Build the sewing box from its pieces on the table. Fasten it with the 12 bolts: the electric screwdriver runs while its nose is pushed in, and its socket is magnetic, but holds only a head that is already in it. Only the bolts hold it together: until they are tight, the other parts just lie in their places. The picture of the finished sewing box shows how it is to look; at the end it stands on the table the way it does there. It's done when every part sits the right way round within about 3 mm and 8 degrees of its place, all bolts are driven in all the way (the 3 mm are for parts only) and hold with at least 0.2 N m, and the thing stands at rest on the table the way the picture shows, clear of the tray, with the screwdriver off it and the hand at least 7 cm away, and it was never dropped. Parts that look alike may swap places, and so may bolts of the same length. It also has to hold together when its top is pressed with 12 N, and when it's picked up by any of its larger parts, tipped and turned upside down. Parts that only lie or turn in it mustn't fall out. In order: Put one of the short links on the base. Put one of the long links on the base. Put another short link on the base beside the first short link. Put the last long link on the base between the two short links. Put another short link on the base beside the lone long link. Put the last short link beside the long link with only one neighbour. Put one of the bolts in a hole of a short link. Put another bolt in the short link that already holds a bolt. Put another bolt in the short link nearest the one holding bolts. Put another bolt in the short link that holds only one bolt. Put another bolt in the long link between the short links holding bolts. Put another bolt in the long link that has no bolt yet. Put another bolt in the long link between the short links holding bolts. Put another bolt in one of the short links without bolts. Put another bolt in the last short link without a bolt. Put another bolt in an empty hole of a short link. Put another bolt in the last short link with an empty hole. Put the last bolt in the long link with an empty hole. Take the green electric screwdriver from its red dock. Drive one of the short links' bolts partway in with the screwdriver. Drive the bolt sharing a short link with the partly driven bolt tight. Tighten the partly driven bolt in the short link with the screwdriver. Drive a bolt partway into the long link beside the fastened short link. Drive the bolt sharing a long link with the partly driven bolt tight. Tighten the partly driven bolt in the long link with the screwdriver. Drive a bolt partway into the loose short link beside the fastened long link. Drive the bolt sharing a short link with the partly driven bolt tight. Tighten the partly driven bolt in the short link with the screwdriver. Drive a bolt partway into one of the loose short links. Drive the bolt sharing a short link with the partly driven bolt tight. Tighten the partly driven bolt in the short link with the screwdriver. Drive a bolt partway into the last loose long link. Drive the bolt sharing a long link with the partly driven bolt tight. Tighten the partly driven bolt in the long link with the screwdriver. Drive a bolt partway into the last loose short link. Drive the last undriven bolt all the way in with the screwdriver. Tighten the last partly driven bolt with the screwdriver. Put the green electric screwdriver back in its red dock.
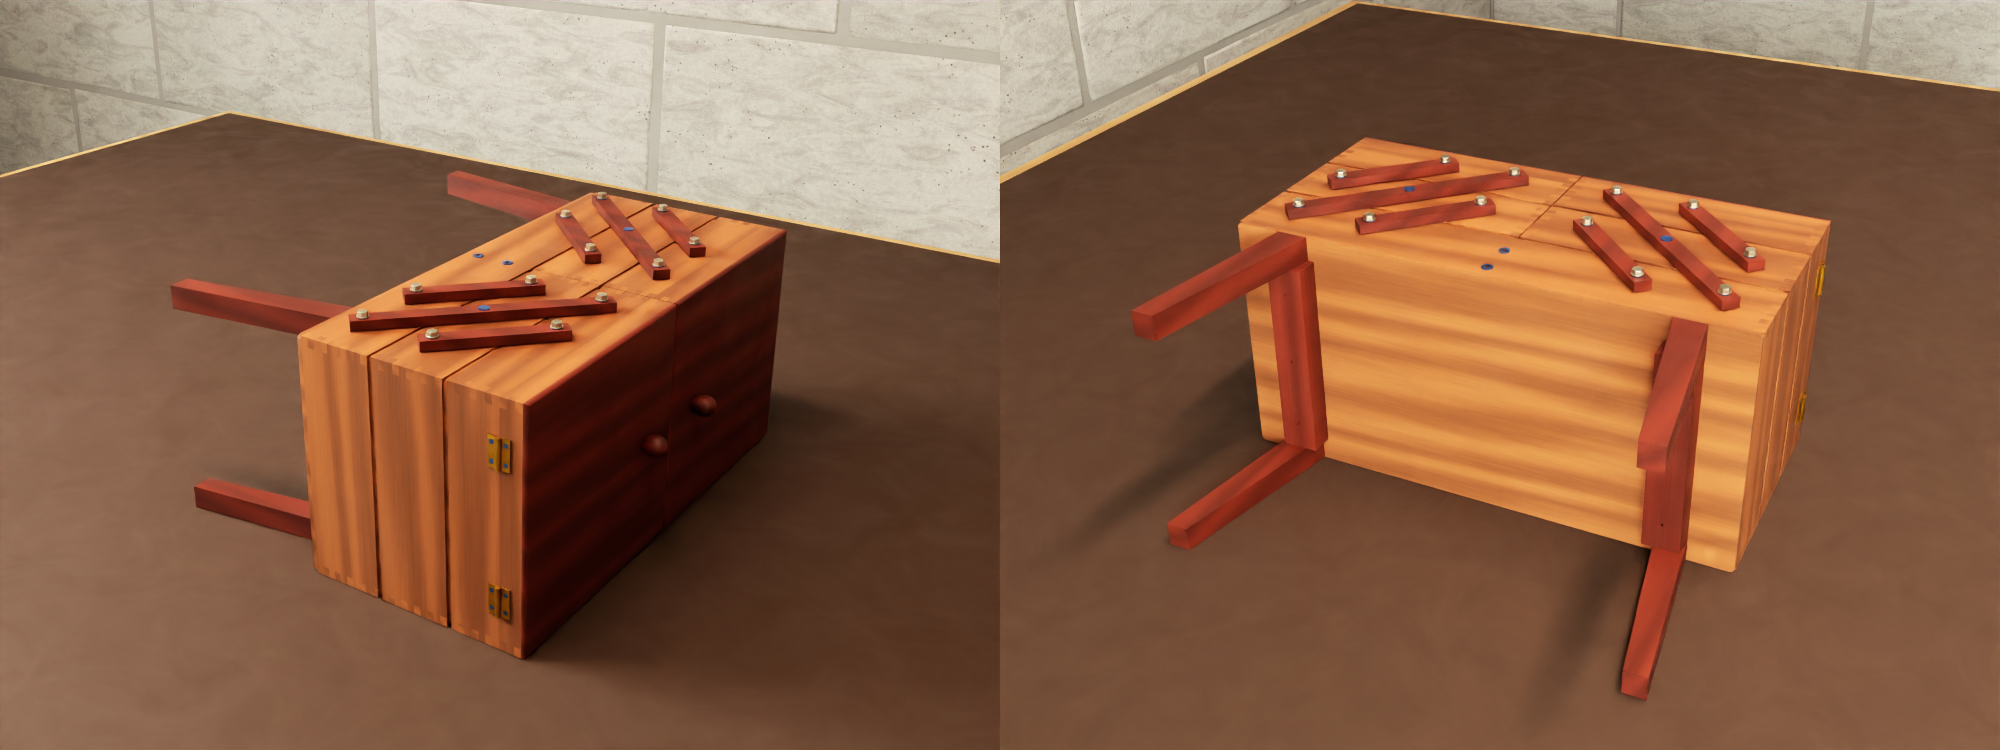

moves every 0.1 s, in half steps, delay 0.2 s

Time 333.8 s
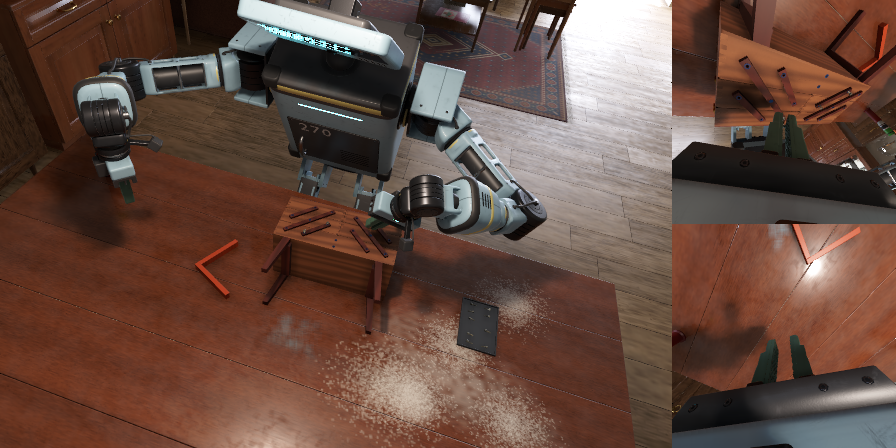C546 R400698450500600501551501414018e382666521 L539705450463584539408461498006e629690451

L416502553520462469500
L419506552518464470500
L427510546515468473500e413492470
L440512536514474477500
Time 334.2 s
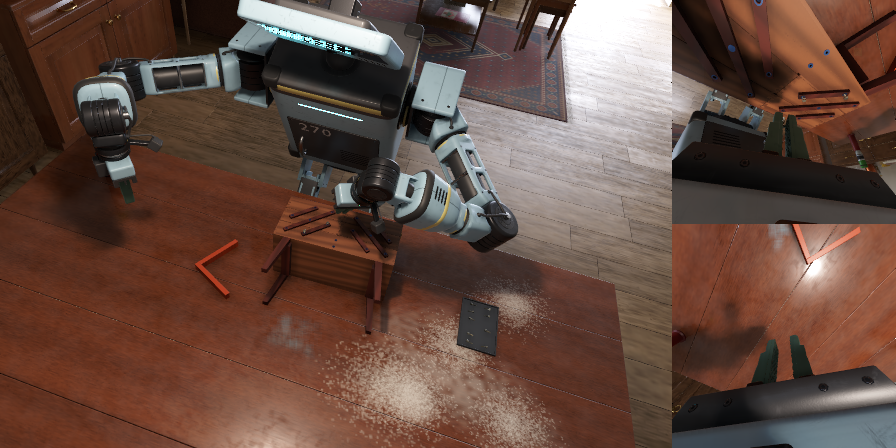C546 R400698450500600501551501414018e382666521 L521705462472586542407486467006e610691440

L459518525509480484500
L476520516505488491500
L489516509501494496500
L497510503
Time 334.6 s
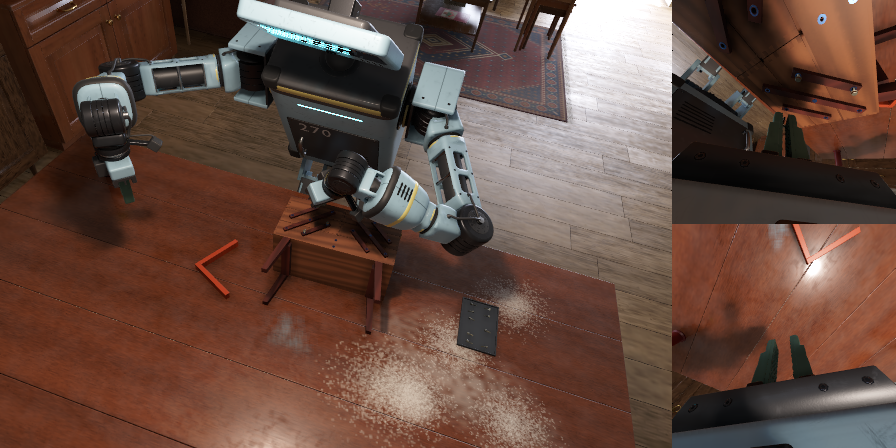C546 R400698450500600501551501414018e382666521 L510709469477587545413503451006e594691435

L500506500500500500500
hold
hold
hold
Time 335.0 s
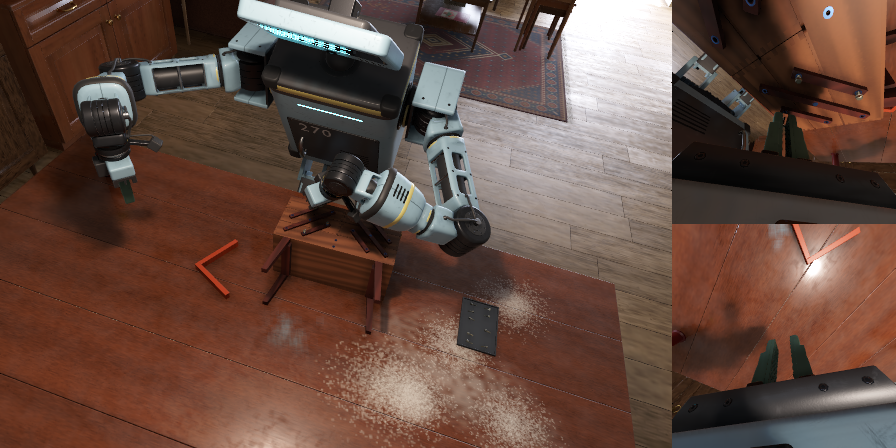C546 R400698450500600501551501414018e382666521 L509711469477587545414504449006e593692436

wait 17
L500502500501500498500
L500504500504500495500
L500506500504500493500
L500508500
L500508500501500498500
L502506501
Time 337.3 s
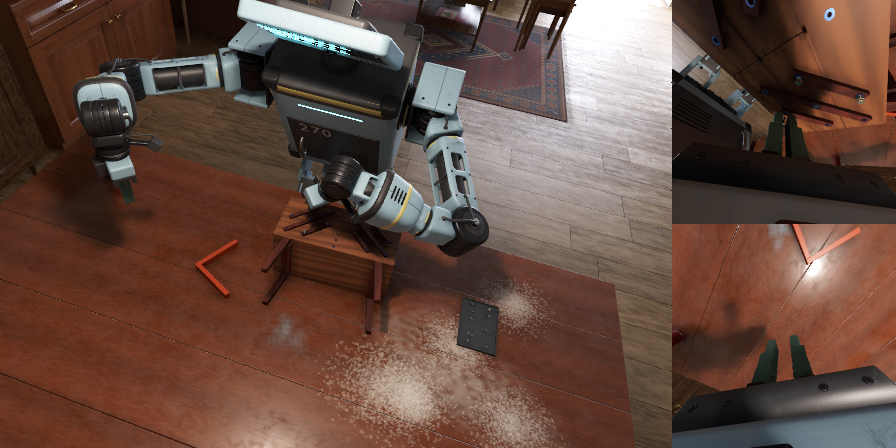C546 R400698450500600501551501414018e382666521 L509712469480586546414508449006e592692436

L500504500
hold
L497502501
L500502500
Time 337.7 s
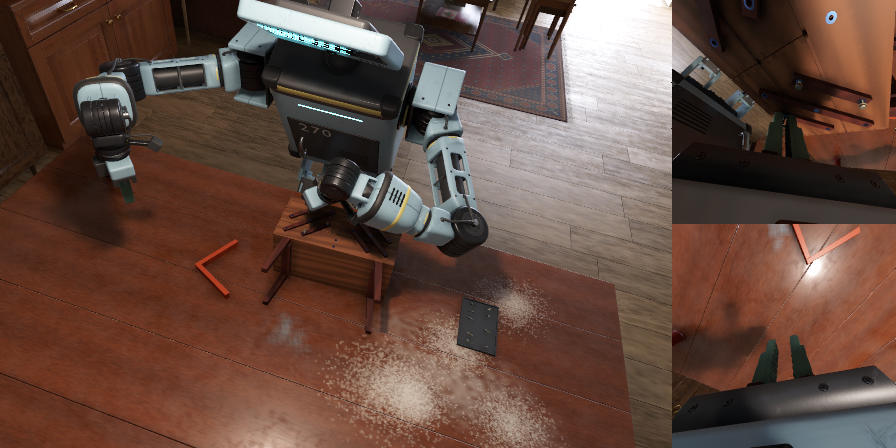C546 R400698450500600501551501414018e382666521 L509713469481586547414508449006e592692436

hold
L503500499
L501500498
hold
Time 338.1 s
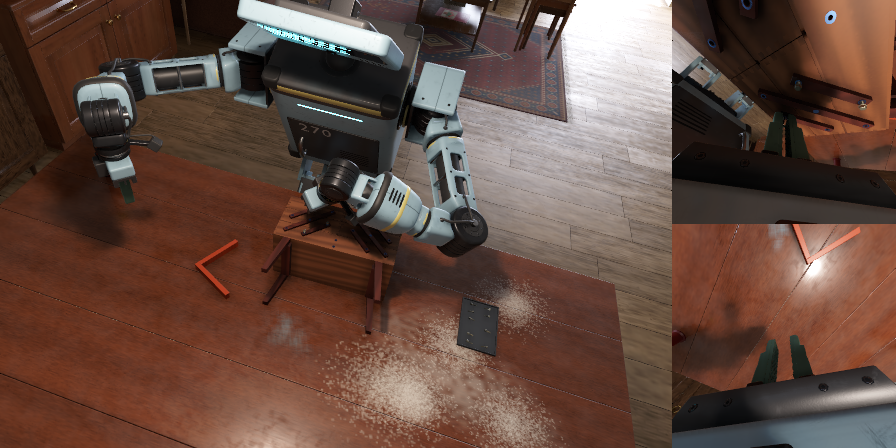C546 R400698450500600501551501414018e382666521 L509713469481586547414508449006e591693436

L498502499
hold
L499502502
hold
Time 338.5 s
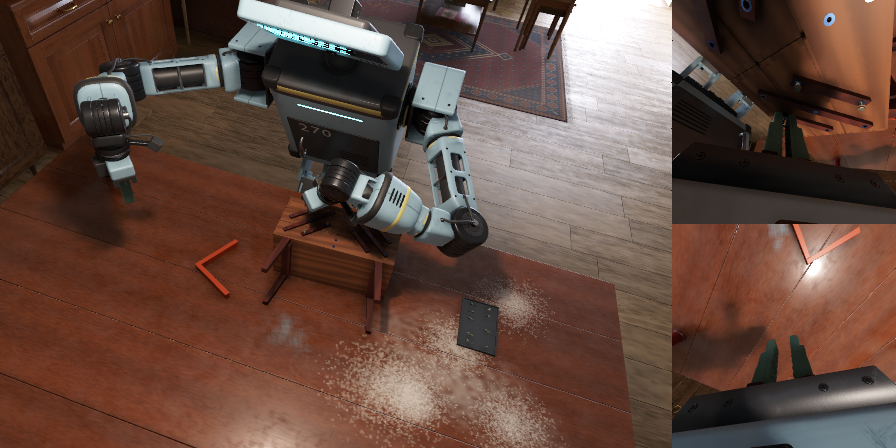C546 R400698450500600501551501414018e382666521 L509713469481586547414508449006e592693436

hold
hold
hold
hold
hold
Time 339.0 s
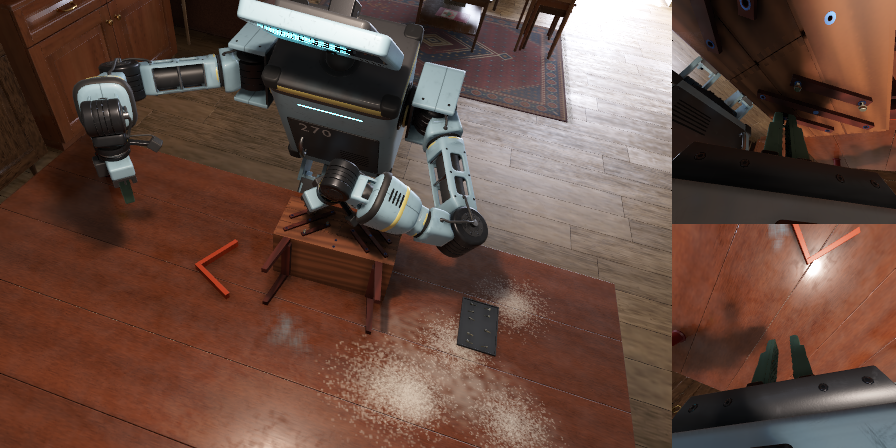C546 R400698450500600501551501414018e382666521 L509714469481586547414508449006e591693436

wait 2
L501502498
L501504498
L500504500
L499502502500500500515
L499502502500500500506
hold
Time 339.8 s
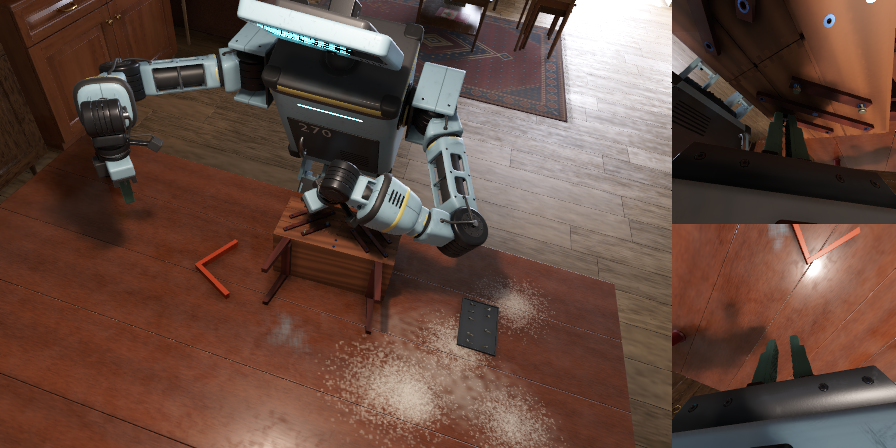C546 R400698450500600501551501414018e382666521 L509714469481586547414508449006e592693436

hold
hold
hold
hold
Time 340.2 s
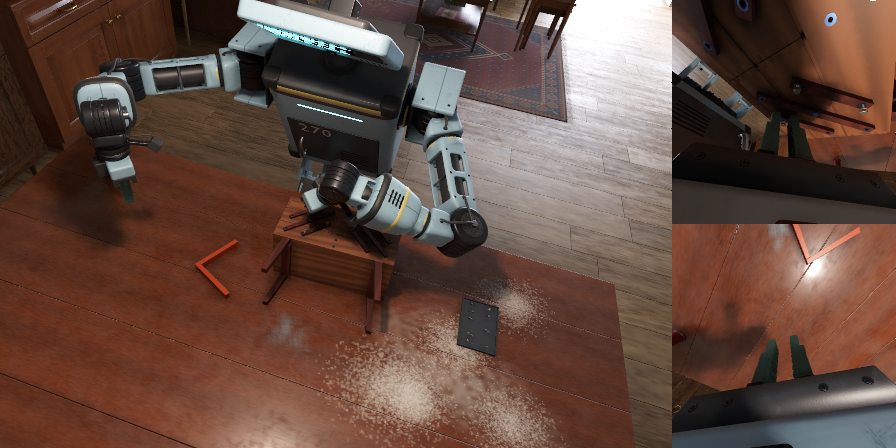C546 R400698450500600501551501414018e382666521 L509715469481586547414508449012e592693436

hold
hold
hold
hold
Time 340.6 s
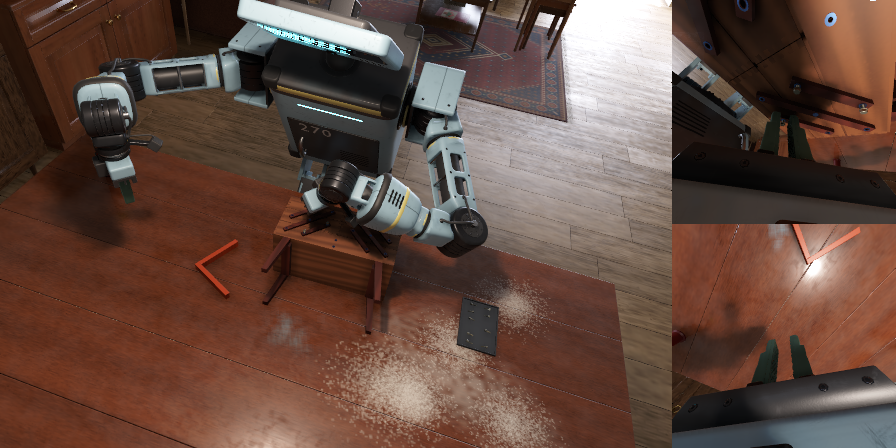C546 R400698450500600501551501414018e382666521 L509715469481586547414508449012e592693436

hold
hold
hold
hold
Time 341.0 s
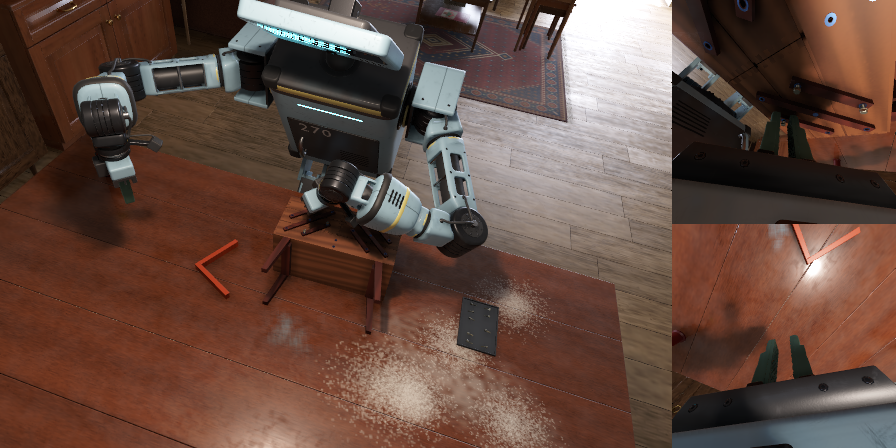C546 R400698450500600501551501414018e382666521 L509715469481586547414508449012e592693436

hold
hold
hold
hold
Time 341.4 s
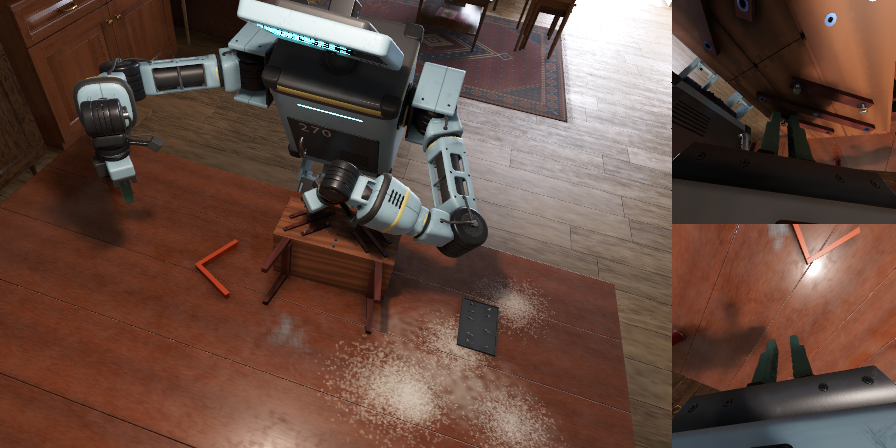C546 R400698450500600501551501414018e382666521 L509715469481586547414508449012e592693436

hold
hold
hold
hold
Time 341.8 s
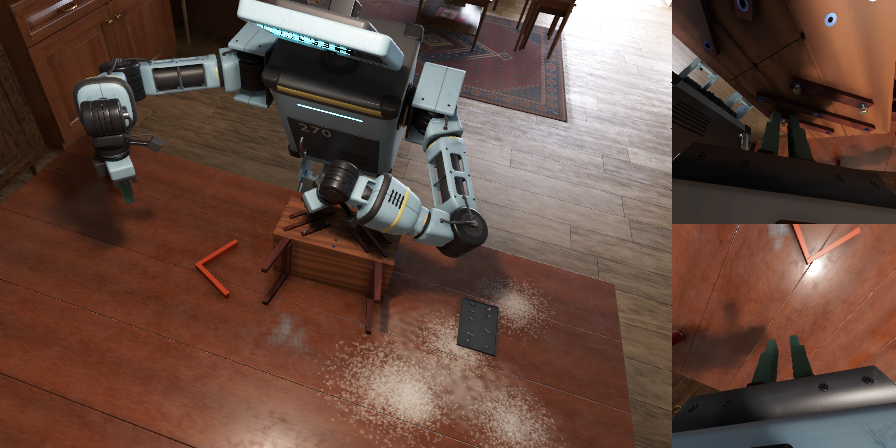C546 R400698450500600501551501414018e382666521 L509715469481586547414508449012e592693436

hold
hold
hold
hold
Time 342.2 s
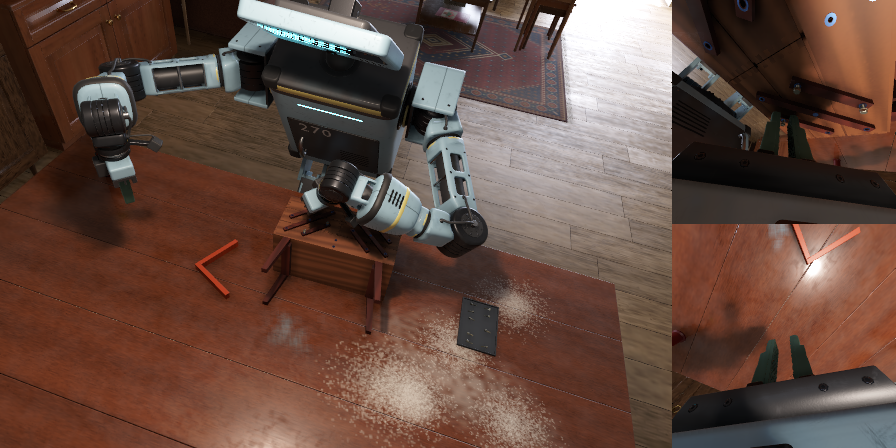C546 R400698450500600501551501414018e382666521 L509715469481586547414508449012e592693436

hold
hold
hold
hold
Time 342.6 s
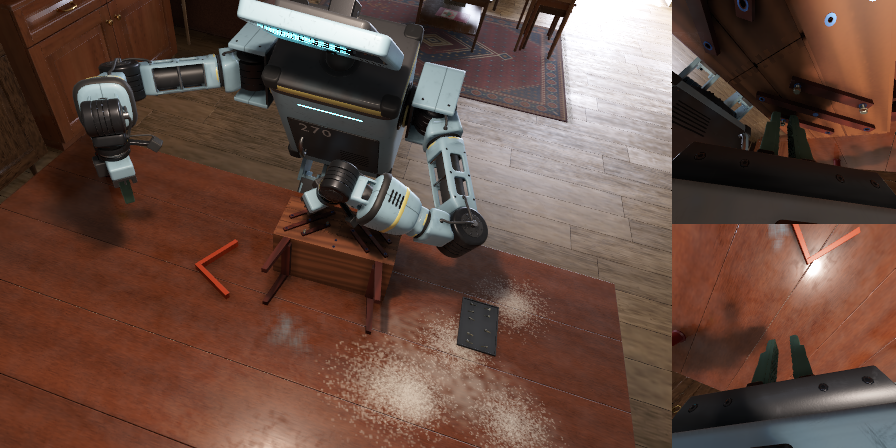C546 R400698450500600501551501414018e382666521 L509715469481586547414508449012e592693436

hold
hold
hold
hold
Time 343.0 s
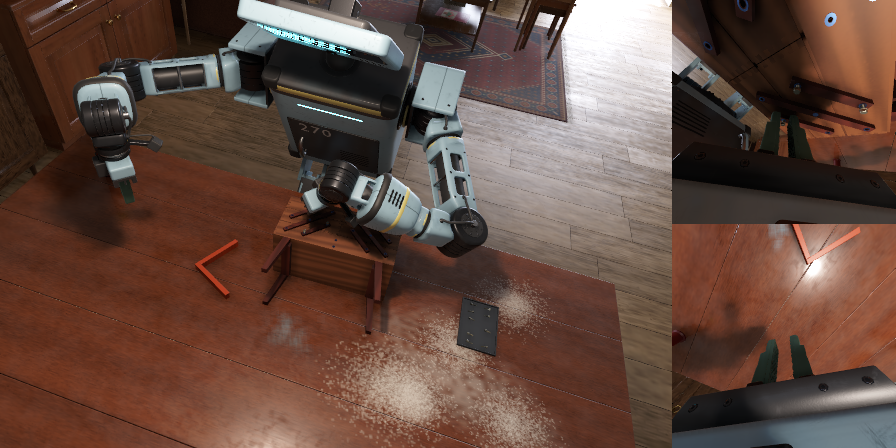C546 R400698450500600501551501414018e382666521 L509715469481586547414508449012e592693436

hold
hold
hold
hold
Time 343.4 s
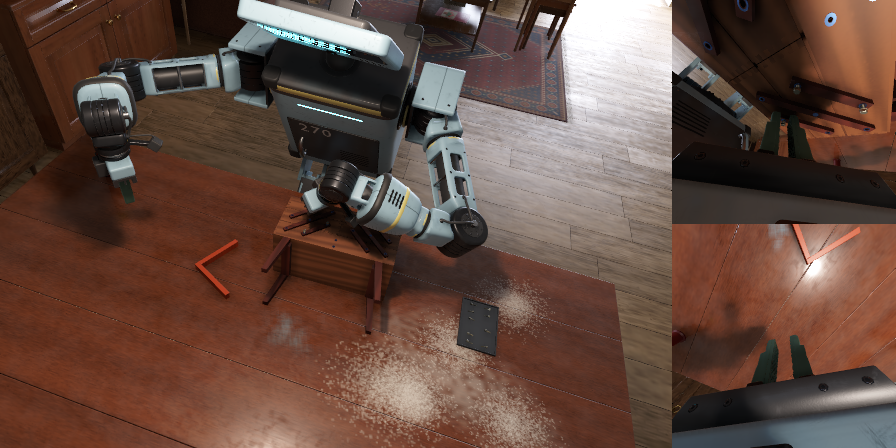C546 R400698450500600501551501414018e382666521 L509715469481586547414508449012e592693436

hold
hold
hold
hold
